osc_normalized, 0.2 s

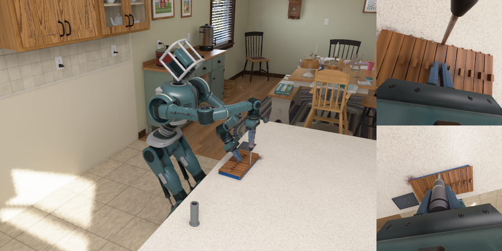R 532 -24 204, 1 0 -100, -6 -100 0, 33. L 465 -21 47, 59 -3 -80, -4 -100 0, 7. Base. Camera 1035 -1652 985, -45 80 -39, 87 49 0

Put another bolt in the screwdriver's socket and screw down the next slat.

[-0.001, -0.005, -0.006, 0.000, 0.000, 0.000, 1.00, 0.000, 0.000, 0.006, 0.000, 0.000, 0.000, 1.00, 0.000, 0.000, 0.000]
